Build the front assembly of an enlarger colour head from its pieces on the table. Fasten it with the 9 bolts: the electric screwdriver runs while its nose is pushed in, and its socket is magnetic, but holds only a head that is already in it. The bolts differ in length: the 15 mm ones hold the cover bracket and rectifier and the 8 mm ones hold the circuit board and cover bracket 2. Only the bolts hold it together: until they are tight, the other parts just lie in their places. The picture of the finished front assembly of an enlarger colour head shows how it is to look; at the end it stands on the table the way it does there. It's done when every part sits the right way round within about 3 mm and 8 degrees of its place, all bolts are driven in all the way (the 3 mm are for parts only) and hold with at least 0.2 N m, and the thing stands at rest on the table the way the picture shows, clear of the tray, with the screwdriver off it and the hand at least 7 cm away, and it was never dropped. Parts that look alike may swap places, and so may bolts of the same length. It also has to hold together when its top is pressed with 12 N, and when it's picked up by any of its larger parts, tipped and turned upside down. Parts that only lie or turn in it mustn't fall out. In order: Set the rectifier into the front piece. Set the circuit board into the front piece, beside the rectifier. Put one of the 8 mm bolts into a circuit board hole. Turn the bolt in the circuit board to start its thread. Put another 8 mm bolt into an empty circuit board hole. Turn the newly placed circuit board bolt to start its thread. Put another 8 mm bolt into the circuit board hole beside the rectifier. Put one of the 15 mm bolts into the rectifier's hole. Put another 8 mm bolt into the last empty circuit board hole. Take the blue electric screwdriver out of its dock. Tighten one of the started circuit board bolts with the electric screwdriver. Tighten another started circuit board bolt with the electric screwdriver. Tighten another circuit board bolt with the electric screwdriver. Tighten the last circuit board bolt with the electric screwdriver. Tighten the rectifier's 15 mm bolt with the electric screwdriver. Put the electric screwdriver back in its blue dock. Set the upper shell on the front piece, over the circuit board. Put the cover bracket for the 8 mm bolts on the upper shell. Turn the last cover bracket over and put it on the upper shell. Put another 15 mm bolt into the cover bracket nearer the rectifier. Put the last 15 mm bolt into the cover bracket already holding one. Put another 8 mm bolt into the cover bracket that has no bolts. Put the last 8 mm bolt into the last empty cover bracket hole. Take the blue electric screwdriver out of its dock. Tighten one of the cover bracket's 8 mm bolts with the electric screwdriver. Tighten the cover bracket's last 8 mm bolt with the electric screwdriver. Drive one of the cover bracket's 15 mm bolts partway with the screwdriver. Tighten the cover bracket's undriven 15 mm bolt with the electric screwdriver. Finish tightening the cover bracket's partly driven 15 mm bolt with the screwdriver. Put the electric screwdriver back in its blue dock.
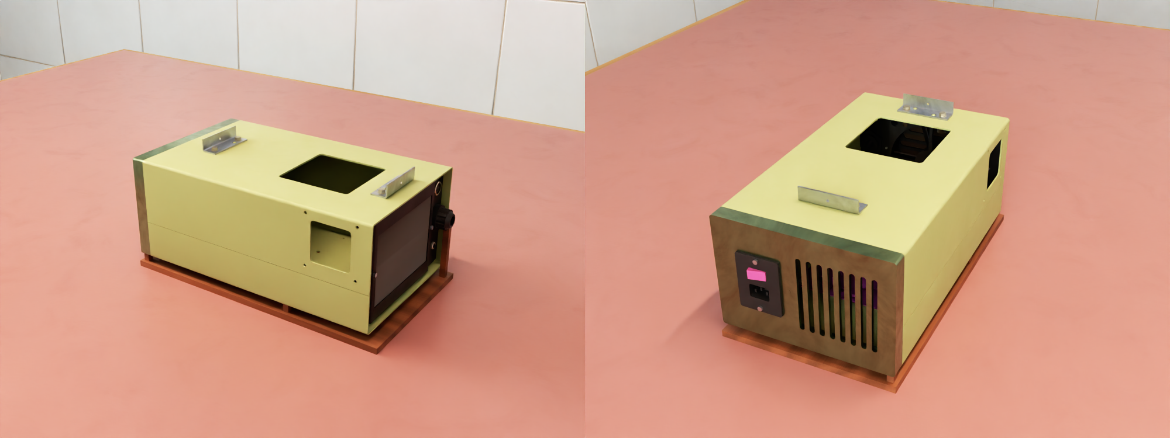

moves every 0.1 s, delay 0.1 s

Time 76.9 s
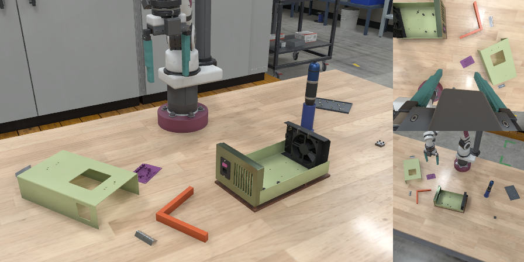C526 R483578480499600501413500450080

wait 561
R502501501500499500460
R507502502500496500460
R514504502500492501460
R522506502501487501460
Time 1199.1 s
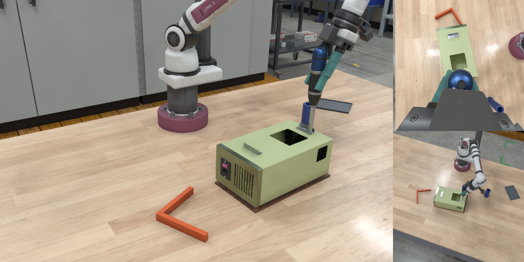C526 R569584485462592487466499594033

hold
hold
hold
R499504500
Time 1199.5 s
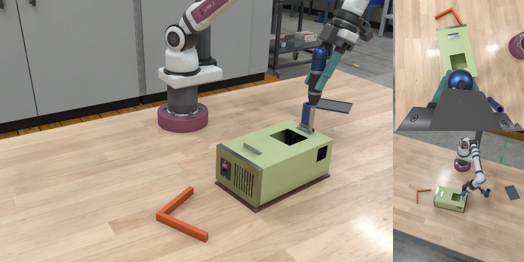C526 R569585485462592487466499594033

hold
R499504500
hold
hold
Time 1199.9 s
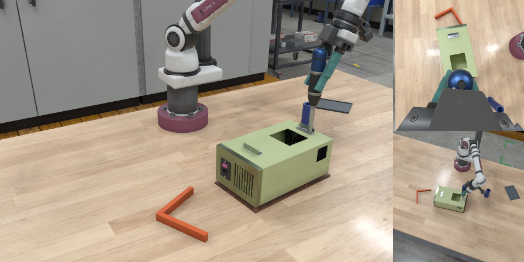C526 R569585485462592487466499594033

R499504500
hold
hold
hold
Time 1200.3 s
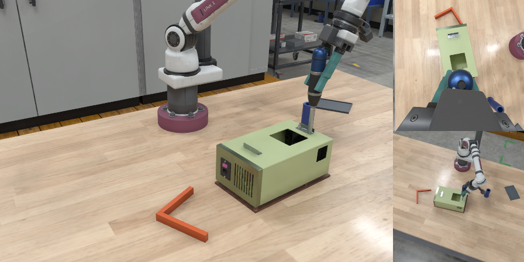C526 R569585485462592487466499594033

hold
hold
hold
hold
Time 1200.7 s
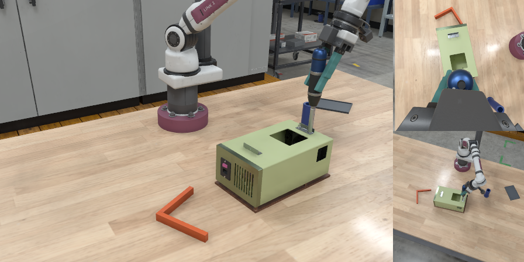C526 R569585485462592487466499594033

hold
R500499501
R500496501
R499494500
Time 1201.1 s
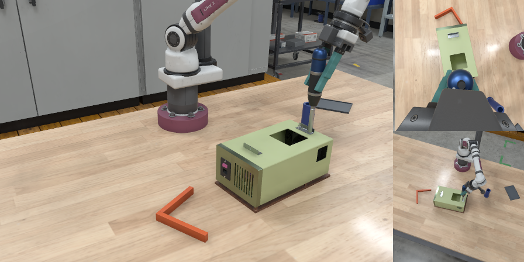C526 R569584485462591487467499594033

R499494500
R499494500
hold
hold
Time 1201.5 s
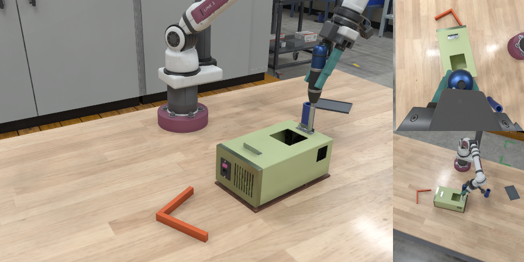C526 R569583485461591487466499594033

hold
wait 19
R500496501500501500500
R499491502500502500500
R495488506500507500500
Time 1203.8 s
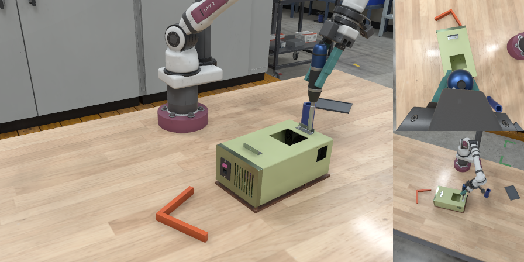C526 R569581485461591488468499595033

R491488511499514500500
R489490515500518500500
R489493516500520500500
R491498513500517501500
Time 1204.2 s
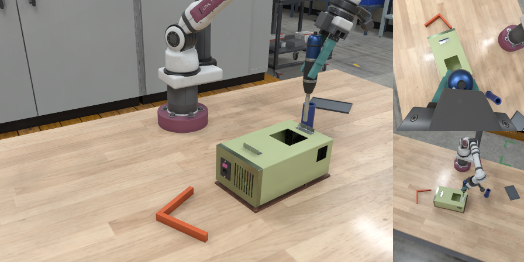C526 R565577491460592496490500599033

R493504508500511501500
R496505504501506500500
hold
R500499501500501500500
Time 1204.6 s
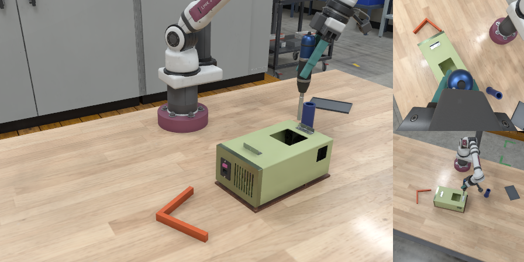C526 R563579493459591501501499600033

hold
hold
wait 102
R500500500
R501502500
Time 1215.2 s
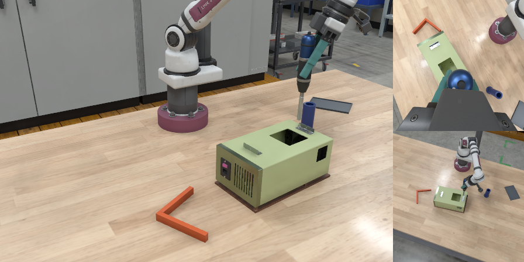C526 R563579493459591501501499600033

R501505500
R502507501
R502508501
hold
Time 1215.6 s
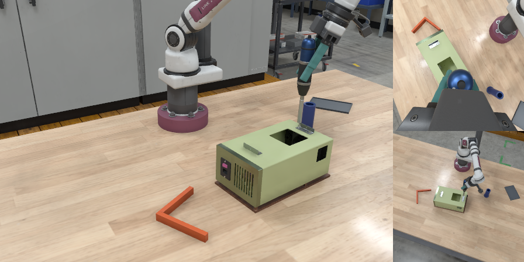C526 R564582493459591501501499600033

R500502500
hold
R500499500
hold
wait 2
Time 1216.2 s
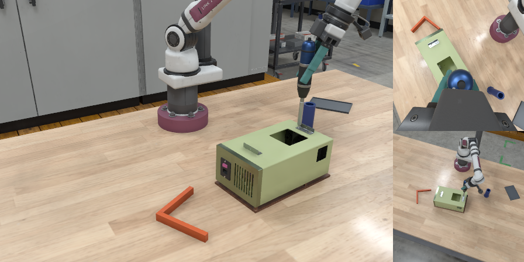C526 R564582493459591501501499600033

hold
R501499500
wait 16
R499499500
hold
R499499500
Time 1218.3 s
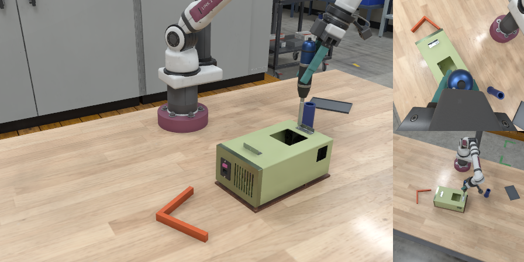C526 R564582493459591501501499600033

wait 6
R500500500
R500503500
R500505500
R500505500
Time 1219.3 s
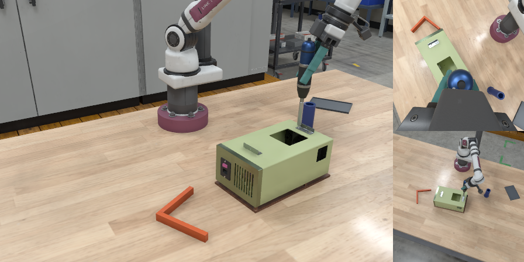C526 R564583493460591501501499600033

hold
R499504501
hold
R500503500
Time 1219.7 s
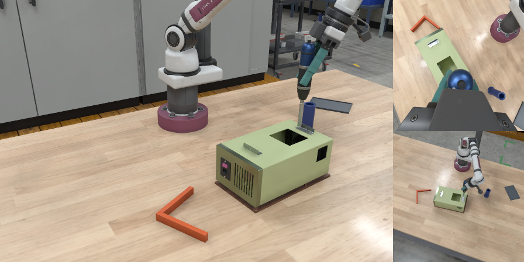C526 R564584493460591501501500600033

R500503500
R500504500
hold
R500504500
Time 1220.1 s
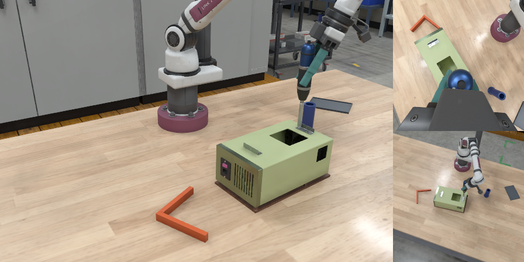C526 R564584493459591501501499600033

hold
hold
R499504501
hold
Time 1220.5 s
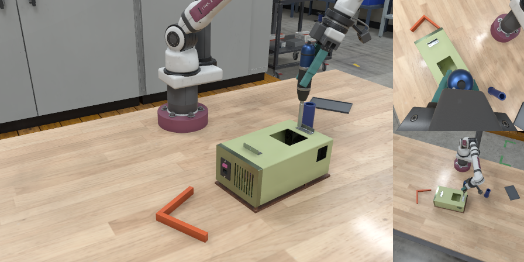C526 R564584493459591501501499600033

hold
R500503500
hold
hold
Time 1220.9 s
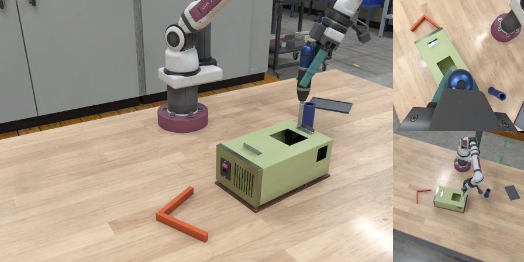C526 R564585493459591501501500600033

hold
hold
hold
hold
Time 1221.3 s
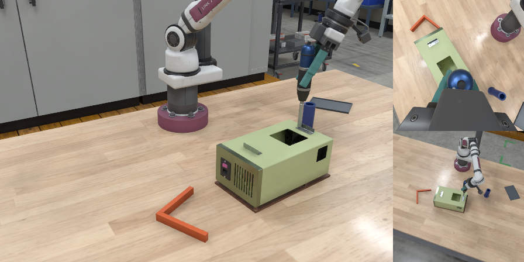C526 R564585493459591501501500600033

R499504500
hold
hold
R500504500
